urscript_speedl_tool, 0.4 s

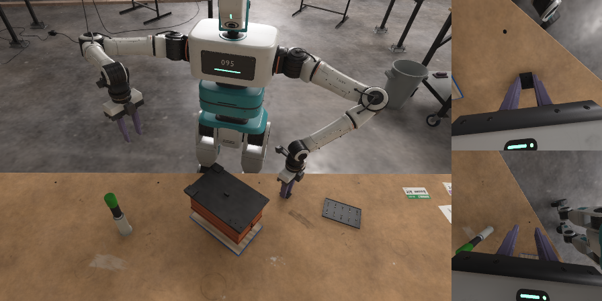R -334 729 771, 0 100 0, 64 0 77, 42. L 276 990 704, 0 100 0, 70 1 72, 31. Base. Camera 1767, 1 72 69, 100 -2 0

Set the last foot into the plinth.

speedl(in_tool([0.000, 0.000, 0.000, 0.00, 0.00, 0.00]), a=5) # right
rq_move(172) # right
speedl(in_tool([-0.001, -0.039, -0.102, -0.01, -0.01, -0.01]), a=5) # left
rq_move(255) # left
set_base([0.000, 0.000, 0.000])
